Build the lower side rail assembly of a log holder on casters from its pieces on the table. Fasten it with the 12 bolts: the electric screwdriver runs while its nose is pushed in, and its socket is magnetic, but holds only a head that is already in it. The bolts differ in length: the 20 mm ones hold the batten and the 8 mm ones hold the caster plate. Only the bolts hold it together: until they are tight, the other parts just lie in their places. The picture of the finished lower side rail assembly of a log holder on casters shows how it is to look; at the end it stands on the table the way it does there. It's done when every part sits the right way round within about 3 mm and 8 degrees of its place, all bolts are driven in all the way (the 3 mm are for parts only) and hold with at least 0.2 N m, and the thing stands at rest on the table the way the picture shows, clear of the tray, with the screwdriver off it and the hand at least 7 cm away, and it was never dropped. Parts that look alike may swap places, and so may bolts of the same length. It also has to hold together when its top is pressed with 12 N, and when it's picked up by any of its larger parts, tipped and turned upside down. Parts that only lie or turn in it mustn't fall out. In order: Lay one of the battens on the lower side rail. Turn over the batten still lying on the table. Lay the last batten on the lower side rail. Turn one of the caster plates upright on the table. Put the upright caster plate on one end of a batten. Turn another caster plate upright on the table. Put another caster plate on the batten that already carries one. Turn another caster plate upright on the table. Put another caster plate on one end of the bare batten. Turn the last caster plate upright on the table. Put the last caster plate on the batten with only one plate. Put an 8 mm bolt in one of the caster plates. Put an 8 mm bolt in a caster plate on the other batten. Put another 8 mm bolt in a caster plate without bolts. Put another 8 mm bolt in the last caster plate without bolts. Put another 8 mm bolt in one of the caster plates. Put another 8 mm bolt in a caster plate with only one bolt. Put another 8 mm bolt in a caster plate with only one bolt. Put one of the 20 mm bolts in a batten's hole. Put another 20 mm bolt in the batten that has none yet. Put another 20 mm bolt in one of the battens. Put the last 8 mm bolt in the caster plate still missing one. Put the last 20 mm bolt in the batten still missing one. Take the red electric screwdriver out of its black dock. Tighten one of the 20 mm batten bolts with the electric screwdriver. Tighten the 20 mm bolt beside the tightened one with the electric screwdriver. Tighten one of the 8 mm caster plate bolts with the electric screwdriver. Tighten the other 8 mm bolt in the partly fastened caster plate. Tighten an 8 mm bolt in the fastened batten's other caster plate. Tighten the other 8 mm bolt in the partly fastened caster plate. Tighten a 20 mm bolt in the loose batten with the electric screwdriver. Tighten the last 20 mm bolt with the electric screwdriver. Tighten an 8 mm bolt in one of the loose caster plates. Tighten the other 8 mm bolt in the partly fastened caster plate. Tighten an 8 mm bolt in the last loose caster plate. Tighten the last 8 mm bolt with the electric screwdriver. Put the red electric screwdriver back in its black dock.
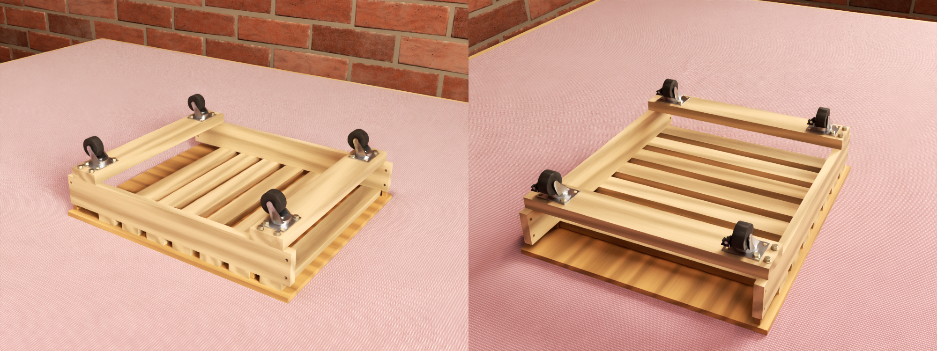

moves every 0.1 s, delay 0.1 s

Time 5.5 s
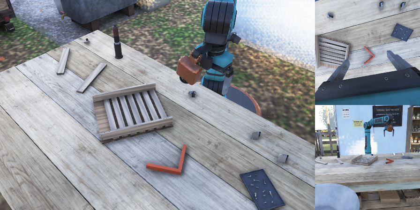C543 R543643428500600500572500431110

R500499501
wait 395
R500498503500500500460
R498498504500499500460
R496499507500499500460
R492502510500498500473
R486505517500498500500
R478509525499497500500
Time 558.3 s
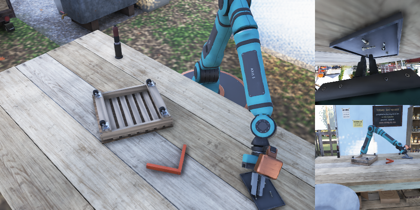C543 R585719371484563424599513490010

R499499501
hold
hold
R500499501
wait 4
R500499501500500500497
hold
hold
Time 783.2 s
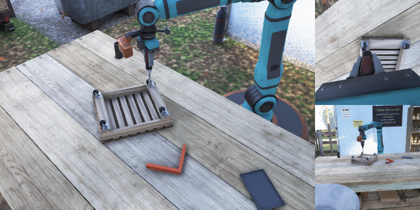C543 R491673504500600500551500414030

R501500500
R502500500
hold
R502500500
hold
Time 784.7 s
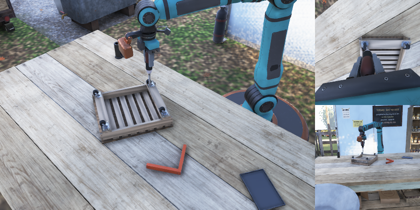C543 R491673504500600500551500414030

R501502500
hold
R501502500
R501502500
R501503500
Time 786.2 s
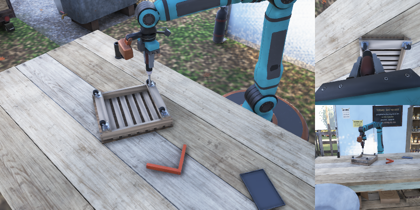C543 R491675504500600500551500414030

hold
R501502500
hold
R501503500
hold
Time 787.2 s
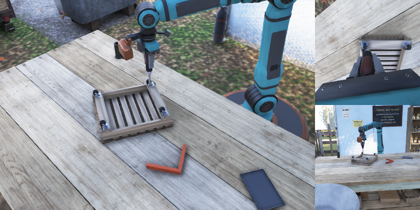C543 R491675504500600500551500414030

hold
hold
hold
hold
hold
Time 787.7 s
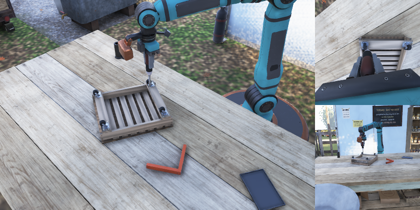C543 R491676504500600500551500414030

hold
R501503500
hold
hold
hold
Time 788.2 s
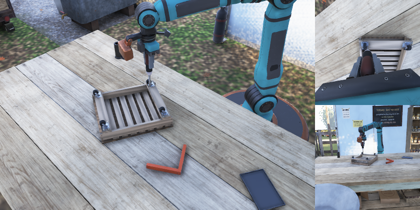C543 R491676504500600500551500414030

hold
hold
hold
hold
hold
hold
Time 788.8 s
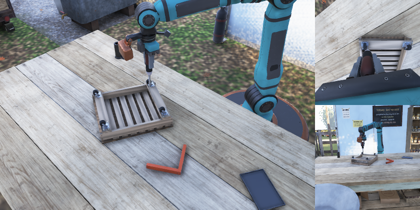C543 R491676504500600500551500414030

hold
hold
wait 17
R501501500
R502499500
R502495500
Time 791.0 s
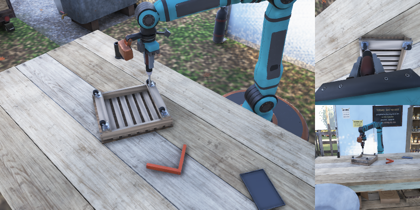C543 R491675504500600500551500414030

R502489500
R501480500
R502468502
R503466509
R502477521
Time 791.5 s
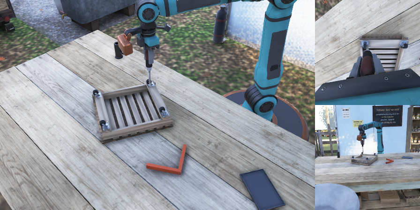C543 R491666505500600500551500414030

R502493526
R501506520
R502511509
R502511502
R502509500
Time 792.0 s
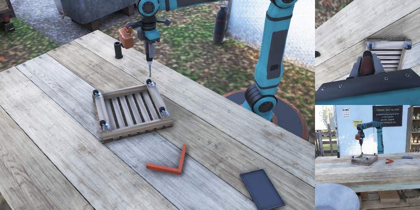C543 R491668513500600500551500414030

R502505500
R502503500
R502502500
R501501500
R501500500
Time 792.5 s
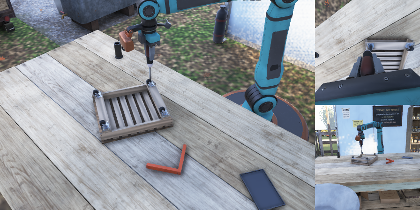C543 R491671513500600500551500414030

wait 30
R502498500
R503499500
R505501499
R505501499
R505501499
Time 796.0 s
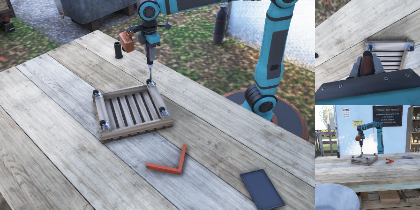C543 R492672512500600500551500414030

R504500499
hold
R503499499
R502500500
R502500500
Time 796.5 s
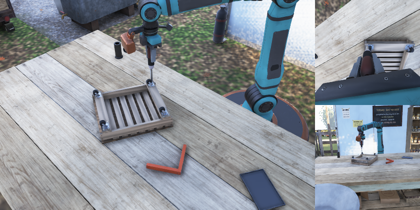C543 R493673512500600500551500414030

R501500500
R501500500
hold
R502499500
R502499500
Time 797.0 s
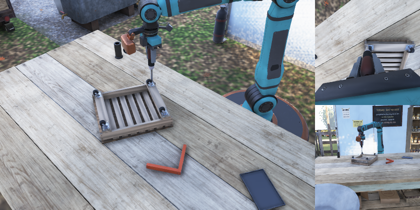C543 R493673512500600500551500414030

hold
R501499500
hold
hold
hold
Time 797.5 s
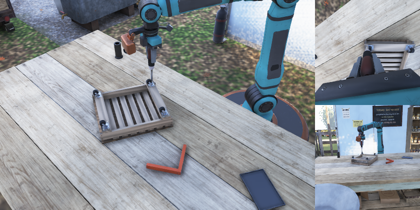C543 R493674512500600500551500414030

hold
hold
hold
hold
hold
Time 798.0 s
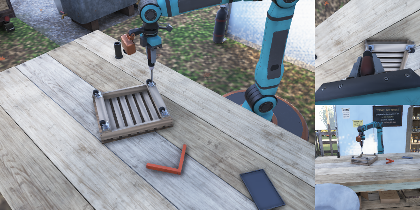C543 R493674512500600500551500414030

R501499500
R501501500
R501503500
R501505499
hold
hold
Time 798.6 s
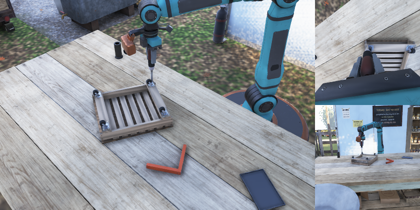C543 R493675512500600500551500414030

hold
R501502500
hold
R501503500
hold
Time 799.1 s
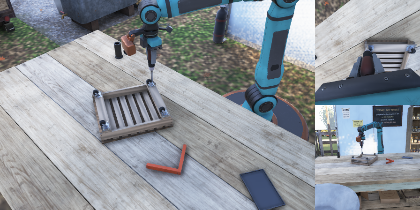C543 R493675512500600500551500414030

hold
hold
hold
R501503500
hold
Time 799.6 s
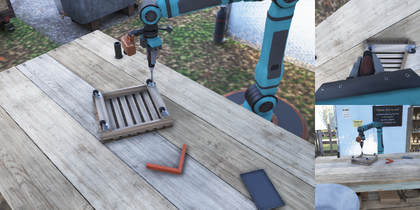C543 R493675512500600500551500414030

hold
hold
hold
R501503499
hold
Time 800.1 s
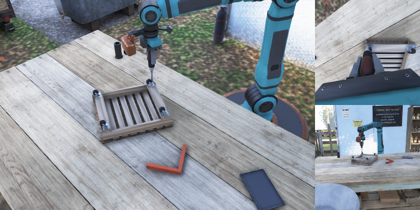C543 R493675512500600500551500414030

hold
hold
hold
R501503500
hold
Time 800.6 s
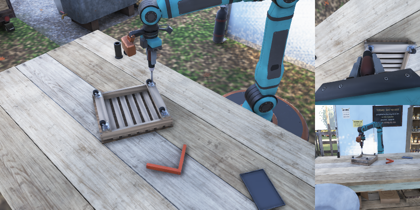C543 R493676512500600500551500414030

hold
hold
R501503500
hold
hold
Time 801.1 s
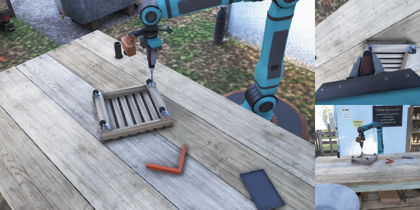C543 R493676512500600500552500414030

hold
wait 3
R501503499
hold
hold
hold
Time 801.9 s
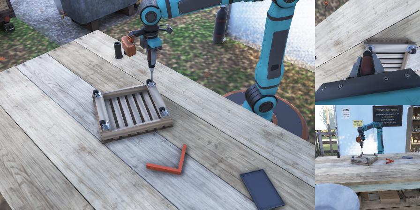C543 R493676512500600500551500414030

hold
hold
hold
hold
hold
hold
